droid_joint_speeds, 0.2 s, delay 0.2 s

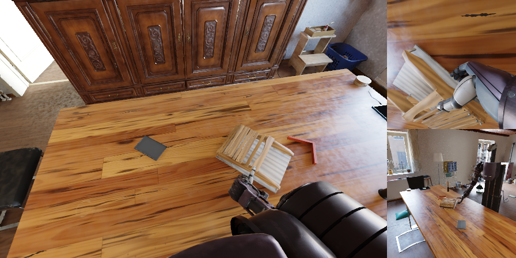R joints -24 24 -8 99 -22 -64 -92, 280 -382 64, 50 -83 -24, -12 21 -97, 64, tips 13 1 104, 17 78 105, 4 78 105, -10 78 102, -23 78 91. Torso joints 831. Base. Head -24 53. Camera 117 -33 784, 55 -24 -80, -41 -91 0

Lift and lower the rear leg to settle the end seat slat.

[0.00, 0.00, 0.00, 0.00, 0.00, 0.00, 0.00, 0.20, 0.000, 0.000, 0.000, 0.000, 0.000, 0.000, 0.000, 0.000, 0.000, 0.000, 0.000, 0.000, 0.000, 0.000, 0.000, 0.000, 0.000, 0.000, 0.00, 0.00, 0.00]
